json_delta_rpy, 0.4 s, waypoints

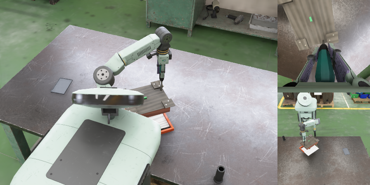R 756 6 319, 2 0 -100, 87 50 2, 27. Base. Camera -529 -409 1448, 67 29 -69, 39 -92 -1

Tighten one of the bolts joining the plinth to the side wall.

{"arm": {"position": {"x": 0.7, "y": 0.2, "z": -6.1}, "rotation": {"roll": -0.2, "pitch": 0.0, "yaw": -0.1}, "grip": 0.00}}
